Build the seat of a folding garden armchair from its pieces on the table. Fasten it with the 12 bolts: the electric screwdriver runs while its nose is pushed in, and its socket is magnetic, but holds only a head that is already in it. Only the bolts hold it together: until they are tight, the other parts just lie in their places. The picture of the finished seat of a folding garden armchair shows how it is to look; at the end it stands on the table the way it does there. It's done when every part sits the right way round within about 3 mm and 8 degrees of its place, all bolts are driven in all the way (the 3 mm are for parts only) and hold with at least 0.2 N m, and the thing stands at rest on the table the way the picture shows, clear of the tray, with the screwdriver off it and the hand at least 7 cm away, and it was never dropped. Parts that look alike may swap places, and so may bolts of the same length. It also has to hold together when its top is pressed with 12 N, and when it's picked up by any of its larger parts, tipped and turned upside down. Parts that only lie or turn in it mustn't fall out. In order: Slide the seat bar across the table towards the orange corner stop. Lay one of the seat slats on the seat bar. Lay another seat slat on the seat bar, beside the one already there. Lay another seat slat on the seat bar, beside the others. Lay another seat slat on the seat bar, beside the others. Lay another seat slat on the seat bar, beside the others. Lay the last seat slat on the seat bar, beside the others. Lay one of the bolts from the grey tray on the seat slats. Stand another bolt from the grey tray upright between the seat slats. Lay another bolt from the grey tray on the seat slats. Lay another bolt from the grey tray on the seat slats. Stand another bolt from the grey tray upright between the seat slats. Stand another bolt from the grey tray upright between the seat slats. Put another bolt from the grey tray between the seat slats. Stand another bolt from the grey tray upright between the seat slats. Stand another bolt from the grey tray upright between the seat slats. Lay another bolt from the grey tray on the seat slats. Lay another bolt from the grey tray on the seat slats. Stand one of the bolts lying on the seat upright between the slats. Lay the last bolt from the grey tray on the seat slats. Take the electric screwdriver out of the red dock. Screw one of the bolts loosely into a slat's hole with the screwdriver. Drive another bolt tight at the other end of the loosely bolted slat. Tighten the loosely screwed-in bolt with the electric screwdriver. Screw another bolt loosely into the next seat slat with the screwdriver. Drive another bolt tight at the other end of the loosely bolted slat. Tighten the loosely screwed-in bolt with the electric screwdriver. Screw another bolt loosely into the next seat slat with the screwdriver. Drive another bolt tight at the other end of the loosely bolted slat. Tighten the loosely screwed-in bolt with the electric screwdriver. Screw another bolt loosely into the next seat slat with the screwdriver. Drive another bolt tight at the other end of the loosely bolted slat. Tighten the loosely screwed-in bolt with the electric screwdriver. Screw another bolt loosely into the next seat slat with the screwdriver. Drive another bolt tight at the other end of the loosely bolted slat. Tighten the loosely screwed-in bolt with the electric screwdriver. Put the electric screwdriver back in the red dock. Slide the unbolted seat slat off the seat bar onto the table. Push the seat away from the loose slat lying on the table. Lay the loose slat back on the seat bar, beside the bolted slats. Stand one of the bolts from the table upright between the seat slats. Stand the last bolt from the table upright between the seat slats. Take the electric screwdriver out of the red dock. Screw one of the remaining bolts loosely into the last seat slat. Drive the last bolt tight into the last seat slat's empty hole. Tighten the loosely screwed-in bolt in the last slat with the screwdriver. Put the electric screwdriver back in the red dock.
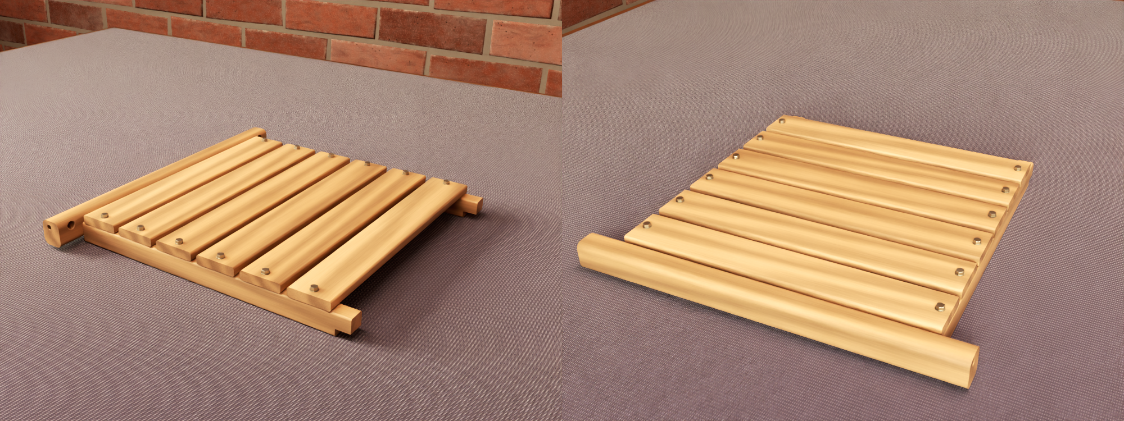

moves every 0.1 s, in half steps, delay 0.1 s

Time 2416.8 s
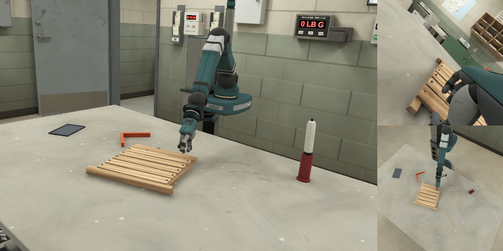C517 R507616543492597478466477409024t516520606i517573607m507544573e541511642

R440498562516512496500t502522493i503481492m500500497
R436506566518512494500t502515496i502487496m500500497
R434508572518514494500t502514496i502488497m500500497
R432510572518514494500t501506500i500495501m500500497
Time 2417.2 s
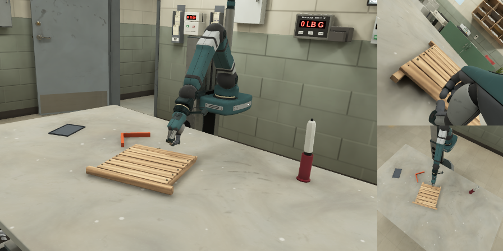C517 R497616555494599489458487410000t518539601i520556601m507544570e537509647

R432510570518514494500t501509497i501492498m500500497
R434514562514514494500t501507498i501493499m500500497
R440518552510514494500t502511494i502489496m500500497
R452520536506510496500t502509496i502491497m500500497
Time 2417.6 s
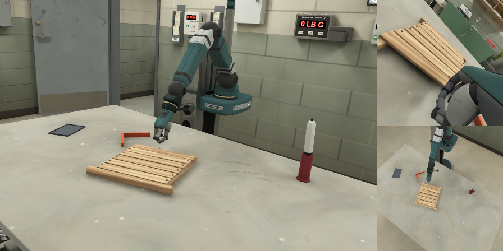C517 R483619570498600500448499415000t518542603i519553604m507544565e530508651

R464516522504506500500t499494503i499504504m499500509
R476510510
R488504504500502500500
Rt500497501m500500502
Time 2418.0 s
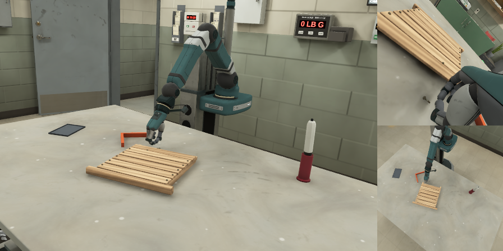C517 R478621572498600502446501416000t517538605i519557608m506543573e528509651

Rm500500501
hold
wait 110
R506504498
R520510492498496502500
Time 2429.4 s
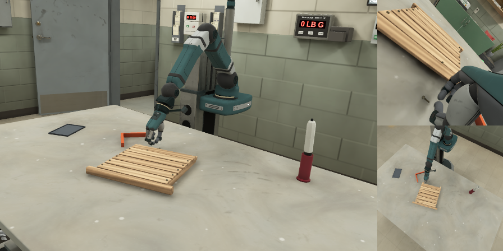C517 R477621572499600502445501416000t517536606i518558608m506543574e528509651

R528516488496494502500
R522518490
R510518496
R502514498
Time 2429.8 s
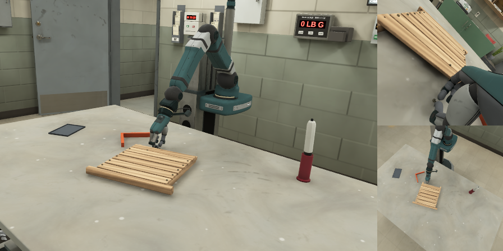C517 R482625571498600500448499415000t518536606i518558608m506543574e529510650

R500508498
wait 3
Ri500501500
hold
R500502500
R500504500
R500506500
hold
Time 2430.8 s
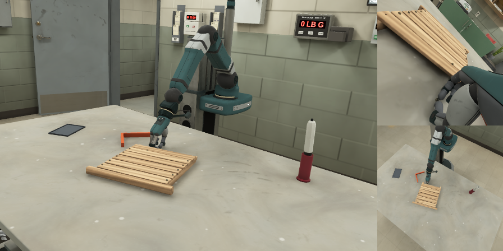C517 R482626570498600499448498415000t517536606i519557607m506543574e528511649

Ri499501501
R500506500t500499500
Rt500501500i500499500m500500499
Rt501504499i501497499m500500497
Rt501505498i501496499
Rm500500497
R500506502m500500497
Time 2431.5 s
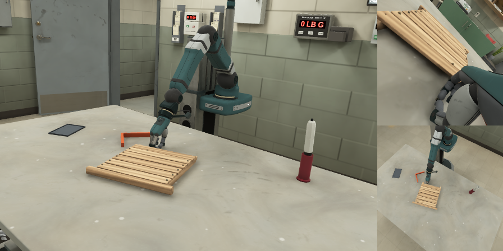C517 R481626570498600499448498415000t518539605i519555606m506543572e528512649

Ri500498500m500500497
R500508502t500502500m500500497
Ri500498500m500500497
Rm500500497
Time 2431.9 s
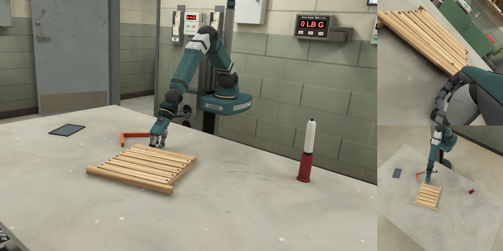C517 R481627570498600499448498415000t518540604i519554605m506544568e528512648

Rt500502499i500498500m500500497
Rm500500497
Rm500501498
Rm500501498
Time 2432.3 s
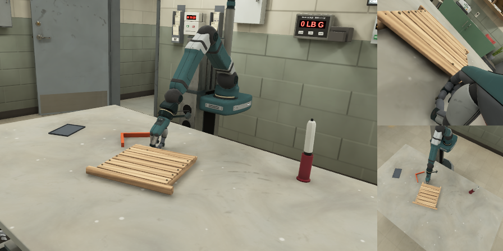C517 R481627570498600499448498415000t518540604i519554606m506544565e528512648

Rm500501499
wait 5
R500504502
R500500502
R500496502
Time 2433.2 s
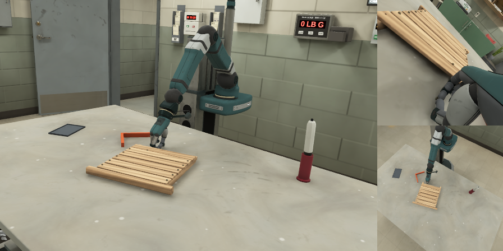C517 R482626570498600500448498415000t518540604i519554606m506545563e528512649

R500490500
R498486498t500502500i500497499
R498482500
R500484502t500503499
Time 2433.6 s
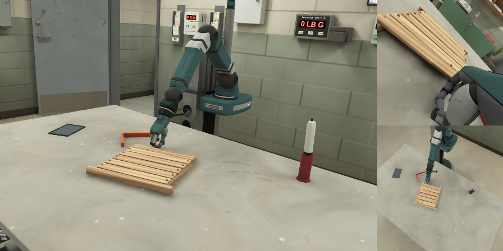C517 R481625570498600500448499415000t518540605i519554607m506545563e529511649

R500490500
Ri501497499
R500500500
Ri501496498
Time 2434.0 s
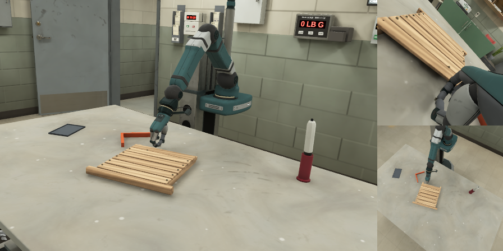C517 R481623570498600500448499415000t518541605i519553607m506545563e529510650

Rt500504499
hold
R500496500t500503499i500497498
R500476498t500502499i500497498
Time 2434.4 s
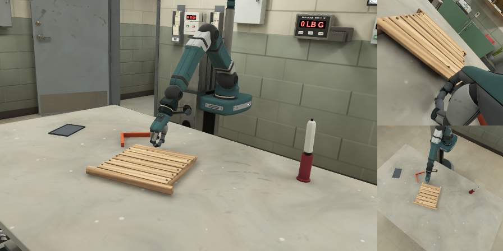C517 R481623570498600500448499415000t518541606i519553607m506545563e529510650

R504458492500498500500i500498499m500500501
R520456470500496498500t500501500m500500502
R534464444498494496500m500499503
R544480426498494494500i500499499m500499503
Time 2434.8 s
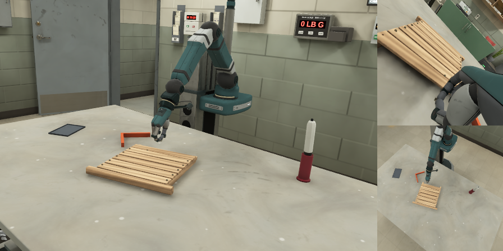C517 R484615566499600500449499414000t517541606i519553607m506545564e531507651

R546490418498494494500t501500500m500500503
R550494416498494494500m500500503
R552494416498494494500
R554494416498494494500m500500502
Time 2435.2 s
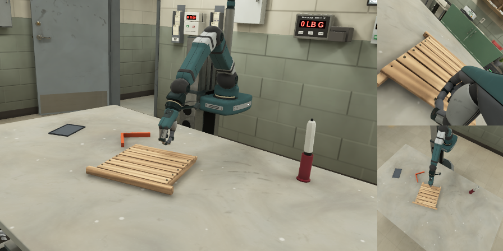C517 R493613549503600499453500412000t518540606i519554607m506544568e534512645

R552498424498494496500t499500500
R538512446498496496500
R524524470m500500501
R512524488
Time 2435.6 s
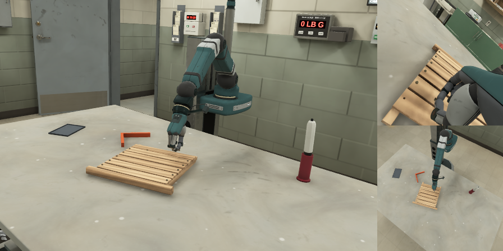C517 R502615536506600498456501410000t518540606i519554607m506544569e537521636

R506518496
R504510500
R502508500
R502506500
